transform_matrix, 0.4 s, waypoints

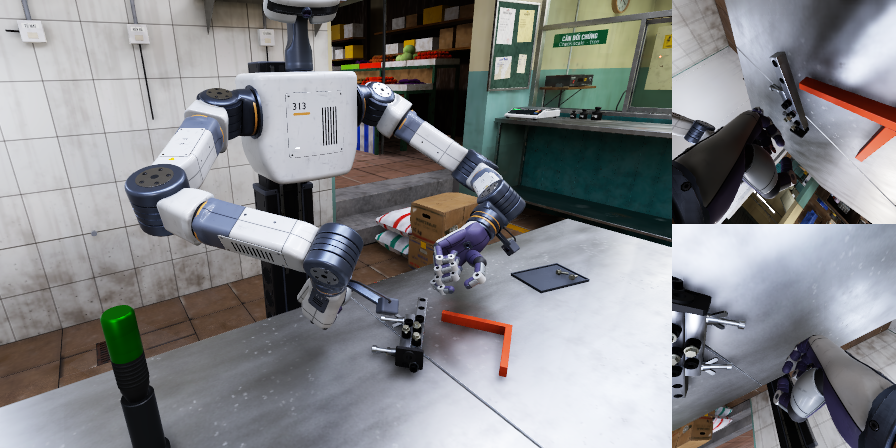R 474 -143 73, -60 71 -37, -15 -56 -81, 1, tips 18 35 106, 18 59 108, 7 43 74, -10 40 66, -21 39 60. L 608 22 108, 70 -65 -30, 70 54 46, 9, tips 18 -30 107, 18 -64 108, 6 -44 74, -10 -40 66, -21 -39 59. Camera 1041 -486 474, -81 48 -35, 51 86 -2
right matrix: 0.785 -0.155 -0.600 0.474 0.429 -0.562 0.707 -0.143 -0.446 -0.813 -0.375 0.073; gripper: 0.001; thumb: 0.018 0.035 0.106; index: 0.018 0.059 0.108; middle: 0.007 0.043 0.074; ring: -0.010 0.040 0.066; little: -0.021 0.039 0.060
left matrix: 0.137 0.703 0.698 0.608 0.528 0.544 -0.652 0.022 -0.838 0.458 -0.296 0.108; gripper: 0.009; thumb: 0.018 -0.030 0.107; index: 0.018 -0.064 0.108; middle: 0.006 -0.044 0.074; ring: -0.010 -0.040 0.066; little: -0.021 -0.039 0.059

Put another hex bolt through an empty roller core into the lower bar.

right thumb: 0.017 0.035 0.106; ring: -0.010 0.040 0.065; little: -0.021 0.039 0.059
left matrix: 0.388 0.673 0.629 0.628 0.735 0.186 -0.652 0.103 -0.556 0.715 -0.423 0.109; gripper: 0.008; thumb: 0.018 -0.031 0.107
